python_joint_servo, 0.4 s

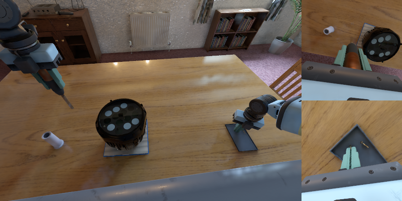R joints 68 70 -78 86 78 -63 49, 419 -504 15, 0 0 -100, -53 -85 0, 2. L joints 112 47 -77 99 95 -105 53, 490 259 353, 2 0 -100, 0 -100 0, 30. Torso joints 471. Base. Camera 147 -9 628, 65 -8 -75, -12 -99 0
right.servo_j([1.186, 1.223, -1.362, 1.494, 1.364, -1.105, 0.850])
right.gripper.move(0.002)
left.servo_j([1.962, 0.824, -1.348, 1.734, 1.653, -1.828, 0.921])
left.gripper.move(0.030)
torso.move(0.471)
base.move(0.000, 0.000, 0.000)

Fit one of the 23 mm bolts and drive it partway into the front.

right.servo_j([1.200, 1.263, -1.345, 1.578, 1.361, -1.116, 0.825])
right.gripper.move(0.000)
left.servo_j([1.935, 0.795, -1.307, 1.770, 1.703, -1.775, 1.000])
left.gripper.move(0.001)
